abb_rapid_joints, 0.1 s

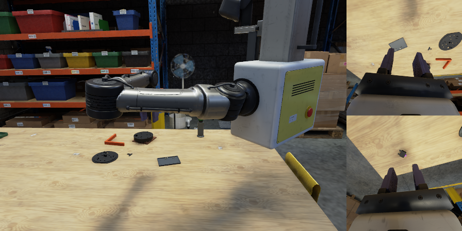R joints 79 69 -88 122 -95 84 -77, 413 -324 167, -3 4 -100, 77 64 0, 38. L joints 111 73 -104 130 98 -91 -4, 380 329 282, 0 0 -100, 87 50 0, 46. Torso joints 307. Base. Camera -418 776 583, 77 -56 -31, -59 -81 -3
T_ROB_R: MoveAbsJ [78.7,68.9,-88.1,122.2,-95.4,83.9,-76.8], vmax, fine, tool0;
T_ROB_R: g_MoveTo 38.2;
T_ROB_L: MoveAbsJ [110.9,72.6,-104.3,129.6,98.4,-90.7,-3.9], vmax, fine, tool0;
T_ROB_L: g_MoveTo 46.4;
Set_torso [306.6];
Set_base [0.0,0.0,0.0];

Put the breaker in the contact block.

T_ROB_R: MoveAbsJ [74.9,69.1,-90.4,121.5,-100.6,80.5,-94.9], vmax, fine, tool0;
T_ROB_L: MoveAbsJ [110.9,72.6,-104.4,129.6,98.3,-90.7,-3.8], vmax, fine, tool0;
Set_base [0.0,-0.1,0.0];
